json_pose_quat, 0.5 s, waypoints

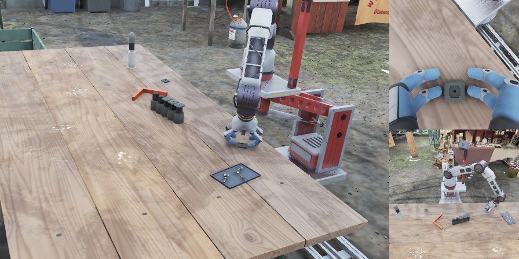R 642 441 767, -23 -33 -91, -81 58 0, 47, tips 18 -32 131, 18 31 131, -18 32 130, -18 -31 130. Base. Camera 1541 1689 1544, -43 -79 -44, -89 45 7
{"arm": {"position": [0.642, 0.441, 0.767], "rotation": [0.184, 0.446, -0.871, 0.096], "gripper": 0.047, "thumb": [0.018, -0.032, 0.131], "index": [0.018, 0.031, 0.131], "middle": [-0.018, 0.032, 0.130], "ring": [-0.018, -0.031, 0.130]}, "base": [0.000, 0.000, 0.000]}

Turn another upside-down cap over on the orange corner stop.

{"arm": {"position": [0.642, 0.441, 0.766], "rotation": [0.187, 0.451, -0.868, 0.094], "gripper": 0.032, "thumb": [0.018, -0.024, 0.131], "index": [0.018, 0.024, 0.131], "middle": [-0.018, 0.023, 0.130], "ring": [-0.018, -0.023, 0.130]}}
